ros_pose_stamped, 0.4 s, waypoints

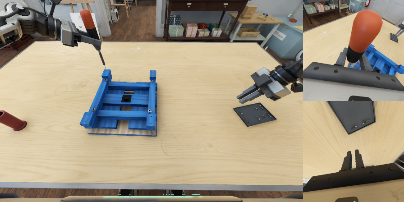R 420 -373 86, 1 43 -90, -100 0 -1, 12. L 613 228 233, 43 -75 -49, -86 -50 0, 36. Base. Head 0 52. Camera 115 0 463, 61 0 -79, 0 -100 0
right_pose: {position: {x: 0.4202, y: -0.3733, z: 0.0863}, orientation: {x: -0.691, y: 0.688, z: 0.150, w: 0.159}}
right_gripper: {position: 0.0117}
left_pose: {position: {x: 0.6134, y: 0.2284, z: 0.2332}, orientation: {x: 0.749, y: -0.431, z: 0.435, w: 0.252}}
left_gripper: {position: 0.0361}
base: {forward: 0.0000, left: 0.0000, turn_left: 0.000}
head: {pan: 0.001, tilt: 0.909}

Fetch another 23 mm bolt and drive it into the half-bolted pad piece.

right_pose: {position: {x: 0.4051, y: -0.4158, z: 0.0721}, orientation: {x: -0.488, y: 0.864, z: 0.107, w: 0.067}}
left_pose: {position: {x: 0.6131, y: 0.2286, z: 0.2342}, orientation: {x: 0.749, y: -0.431, z: 0.435, w: 0.253}}
left_gripper: {position: 0.0262}
